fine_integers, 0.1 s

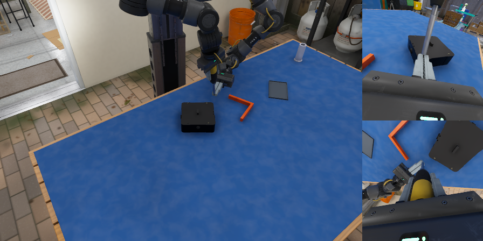R 476 33 226, -22 23 -95, 30 -91 -29, 36. L 434 75 82, 69 -69 -23, -71 -71 0, 2. Base. Camera 1326 -391 873, -68 22 -70, 33 94 -2
47573,3348,22601,-28185,-4887,2610,3609,43393,7475,8222,19849,-8282,15736,180,0,0,0

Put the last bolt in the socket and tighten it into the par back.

47134,3638,22193,-28358,-4917,2466,18,43351,7435,8317,19812,-8272,15770,0,-5,2,4
